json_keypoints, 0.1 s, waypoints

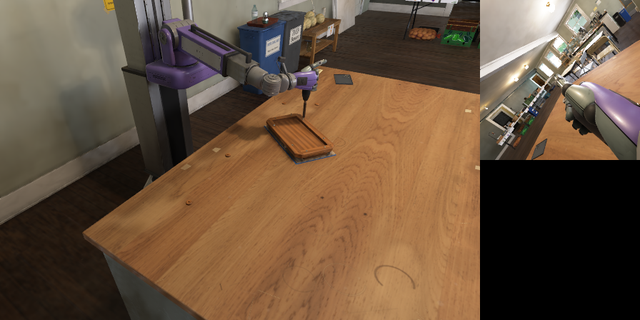R 673 123 243, -18 98 -3, 98 18 -1, 0, tips 66 95 79, 22 32 68, 5 31 71, -10 30 73, -28 42 77. Base. Camera 1160 -1100 698, -47 67 -58, 82 57 -2
{"arm": {"points": [694.8, 5.2, 246.3, 662.9, 121.2, 243.1, 682.5, 124.9, 242.9], "thumb": [65.5, 95.5, 79.2], "index": [21.6, 31.7, 68.4], "middle": [4.8, 30.7, 71.5], "ring": [-10.4, 30.4, 72.9], "little": [-28.2, 42.2, 76.6]}, "base": [0.0, 0.0, 0.000]}

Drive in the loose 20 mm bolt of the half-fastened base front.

{"arm": {"points": [693.8, 3.2, 238.9, 662.2, 119.3, 234.8, 681.9, 122.9, 234.4], "thumb": [64.1, 96.1, 79.5], "index": [21.6, 32.8, 62.7], "middle": [4.9, 31.6, 65.4], "ring": [-10.5, 30.4, 67.0], "little": [-28.2, 41.9, 75.0]}, "base": [-0.1, -0.8, 0.000]}
